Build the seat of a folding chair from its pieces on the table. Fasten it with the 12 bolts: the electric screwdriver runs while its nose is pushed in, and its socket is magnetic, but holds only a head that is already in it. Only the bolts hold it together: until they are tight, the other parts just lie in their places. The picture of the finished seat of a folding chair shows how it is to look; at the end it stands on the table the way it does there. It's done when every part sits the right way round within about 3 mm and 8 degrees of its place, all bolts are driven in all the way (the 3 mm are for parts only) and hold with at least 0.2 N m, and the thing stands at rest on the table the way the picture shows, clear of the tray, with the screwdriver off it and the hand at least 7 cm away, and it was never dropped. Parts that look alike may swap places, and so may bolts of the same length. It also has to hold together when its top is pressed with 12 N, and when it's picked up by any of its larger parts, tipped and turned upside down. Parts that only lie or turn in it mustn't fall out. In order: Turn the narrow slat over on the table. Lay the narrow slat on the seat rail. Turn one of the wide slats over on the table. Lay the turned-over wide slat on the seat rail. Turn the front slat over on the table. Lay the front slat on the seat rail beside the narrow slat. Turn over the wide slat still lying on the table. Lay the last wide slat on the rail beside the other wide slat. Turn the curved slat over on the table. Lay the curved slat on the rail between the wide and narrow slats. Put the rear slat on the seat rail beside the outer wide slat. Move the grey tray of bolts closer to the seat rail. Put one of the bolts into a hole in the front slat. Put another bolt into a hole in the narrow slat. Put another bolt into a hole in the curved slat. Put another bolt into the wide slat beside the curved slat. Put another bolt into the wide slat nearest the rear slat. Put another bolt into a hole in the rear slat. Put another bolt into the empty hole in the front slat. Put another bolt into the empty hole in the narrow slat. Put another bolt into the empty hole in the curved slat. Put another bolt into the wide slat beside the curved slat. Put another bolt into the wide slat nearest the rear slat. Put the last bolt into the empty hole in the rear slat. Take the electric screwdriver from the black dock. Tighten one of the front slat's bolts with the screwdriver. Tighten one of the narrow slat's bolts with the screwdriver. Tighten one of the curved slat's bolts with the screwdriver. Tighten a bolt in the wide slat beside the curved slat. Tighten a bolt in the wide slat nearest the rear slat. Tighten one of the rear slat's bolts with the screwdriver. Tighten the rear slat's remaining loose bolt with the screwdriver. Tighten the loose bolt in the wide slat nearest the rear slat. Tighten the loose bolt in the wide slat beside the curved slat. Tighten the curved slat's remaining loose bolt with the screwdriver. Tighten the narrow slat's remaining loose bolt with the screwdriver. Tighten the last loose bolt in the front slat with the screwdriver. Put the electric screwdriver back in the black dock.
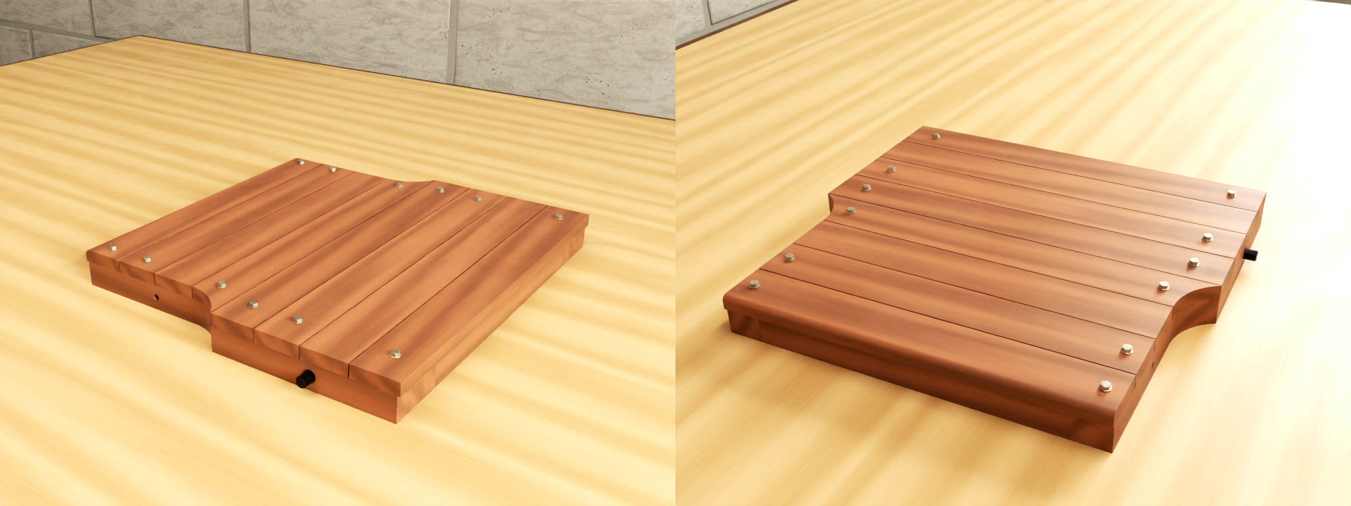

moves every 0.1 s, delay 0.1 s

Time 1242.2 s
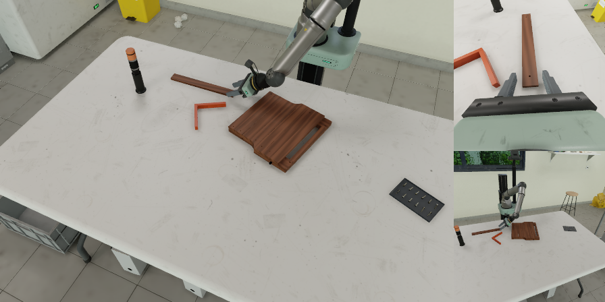C551 R494768552425557534542500591054e593671566

R477494511494500488500
R472498513493500485497
R469499515492500483500
R469498515492500482500
R470498515492500483500
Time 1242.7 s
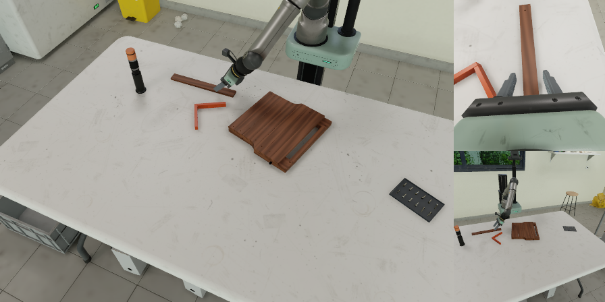C551 R480765559443578526542500591056e572660578

R471498514491500483500
R471497514491500483500
R469496514491499483500
R470496514491499482500
R472497515491500482500
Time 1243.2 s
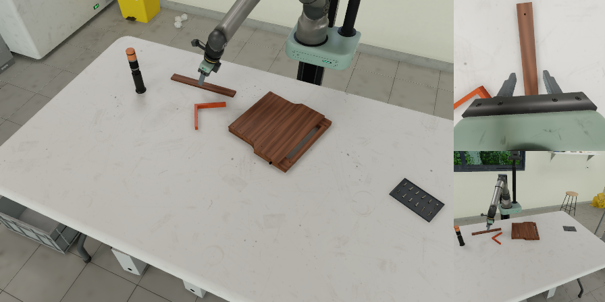C551 R465764565469594514542500591056e545657598

R472497514492500483500
R473497514492500484500
R481503510494500488500
R490510505497500494500
R497508500499500498500
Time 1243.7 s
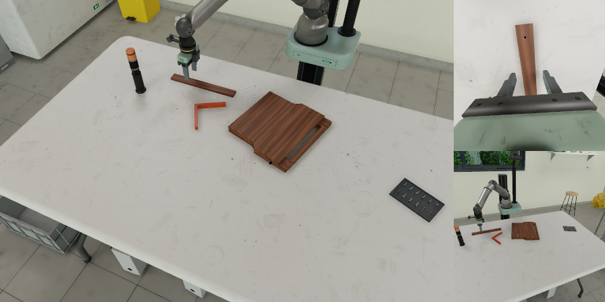C551 R451762573498600500542501591056e525667611

R499503500
hold
hold
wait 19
R500504500
R499512500
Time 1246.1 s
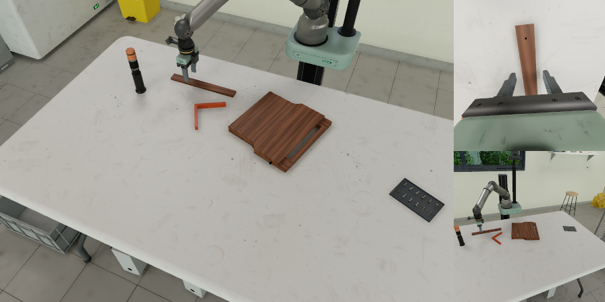C551 R450764573500600500542501591056e523669611

R499518499
R500517499
R500512499
hold
hold
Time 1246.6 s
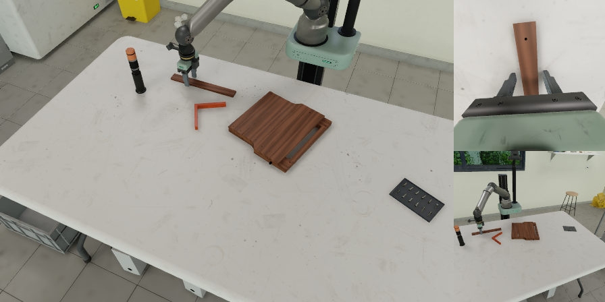C551 R450772572500600500542500591056e521672610

R500499500500500500466
hold
hold
hold
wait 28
R500493500
